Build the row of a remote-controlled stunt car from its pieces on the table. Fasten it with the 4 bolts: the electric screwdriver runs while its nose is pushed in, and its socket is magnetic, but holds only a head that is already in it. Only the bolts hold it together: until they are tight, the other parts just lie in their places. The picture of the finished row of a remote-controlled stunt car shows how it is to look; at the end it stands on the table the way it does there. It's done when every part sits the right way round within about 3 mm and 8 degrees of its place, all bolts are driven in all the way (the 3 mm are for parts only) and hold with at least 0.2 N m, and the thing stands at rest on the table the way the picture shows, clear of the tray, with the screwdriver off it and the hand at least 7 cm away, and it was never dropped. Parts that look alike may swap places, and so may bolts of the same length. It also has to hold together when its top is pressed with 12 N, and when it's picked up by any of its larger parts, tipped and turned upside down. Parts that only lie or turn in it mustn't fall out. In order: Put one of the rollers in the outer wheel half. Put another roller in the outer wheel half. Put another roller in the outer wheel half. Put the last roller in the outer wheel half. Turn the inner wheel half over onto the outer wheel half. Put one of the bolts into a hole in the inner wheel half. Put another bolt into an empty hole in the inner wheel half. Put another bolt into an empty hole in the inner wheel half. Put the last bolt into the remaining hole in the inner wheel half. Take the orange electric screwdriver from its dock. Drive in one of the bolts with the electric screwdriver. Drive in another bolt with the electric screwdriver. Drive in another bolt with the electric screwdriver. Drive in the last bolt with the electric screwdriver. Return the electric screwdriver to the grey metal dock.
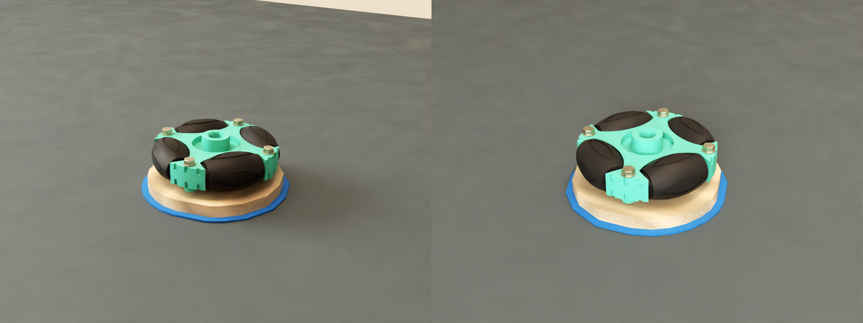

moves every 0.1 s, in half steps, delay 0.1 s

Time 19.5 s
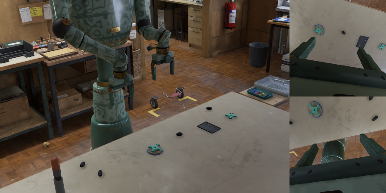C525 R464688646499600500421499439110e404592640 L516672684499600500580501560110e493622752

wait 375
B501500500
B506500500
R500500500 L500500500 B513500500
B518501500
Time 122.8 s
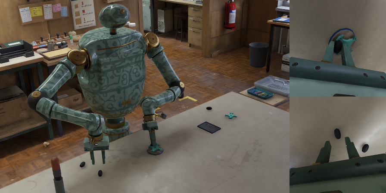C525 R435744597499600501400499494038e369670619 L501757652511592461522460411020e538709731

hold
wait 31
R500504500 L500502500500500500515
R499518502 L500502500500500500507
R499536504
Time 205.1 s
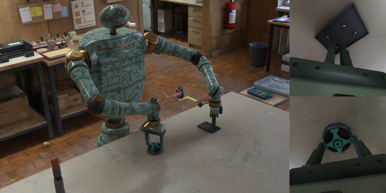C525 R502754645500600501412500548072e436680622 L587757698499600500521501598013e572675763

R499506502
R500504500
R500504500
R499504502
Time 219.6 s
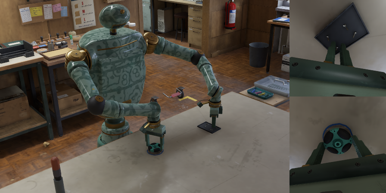C525 R502756645500600500412500548072e436680622 L587757698499600500521501598013e572675763

L498490499
L498480499500498500500
R500500500 L496470502500494500500
R500496500 L491466503500486500500
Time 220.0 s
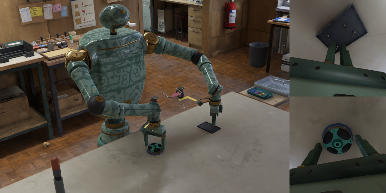C525 R502756645500600500412500548088e436681622 L587754698499600499520501598013e573674764

R500488500 L485470504500472500500
R498480499500504500500 L475478505502456501500
R497472498500508500500 L468486505502444501500
R493468496501516498505 L463494502500436500500
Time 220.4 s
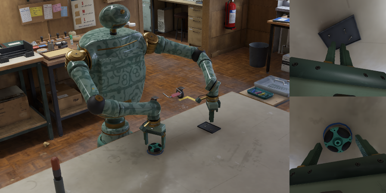C525 R502753645500600500413500549088e436679622 L583749699499600500494500600013e574671766

R488470492504530498500 L462500503500434500500
R484478492505544496500 L467508507500440500500e501496503
R482488491505554496497 L475518505500454500500
R483492486508560496500 L484526502500470500500
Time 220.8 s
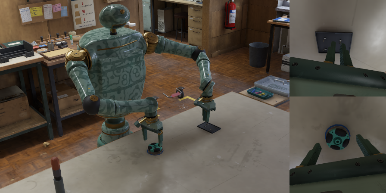C525 R499747643503600502429500571093e431678619 L576750699500600500449500586013e574670768

R481494485509562497500 L493532500500484500500
R480494487509560497500 L497530501500494500500
R478494486509560497500e458524501 L499522502500498500500
R479492484508562498500 L499512504
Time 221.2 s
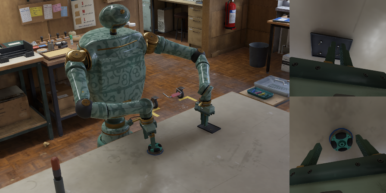C525 R494746640509599507475495597090e420683618 L574757699499600500440500580013e573673766

R481494482510562499500
R482496483513560499500 L500500500
R482494483513560499500
R481494485512560501500
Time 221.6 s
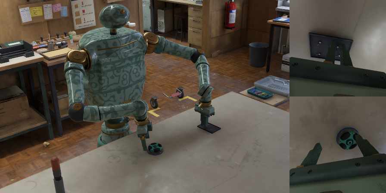C525 R491745636513599511517487598090e414686618 L574757699499600500440500580013e573673766

R481494485512560501500
R480494487513560502500
R478494486515560503500
R478494486515560503500
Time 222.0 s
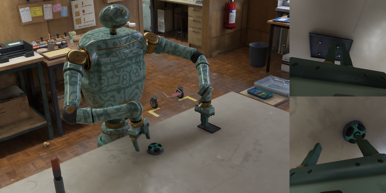C525 R486743633518598513559479578090e406689619 L574757699499600500440500580013e573673766

R478492486517560504500e467520514
R478492486517558504500
R478496486517558504500
R480494487518558505500
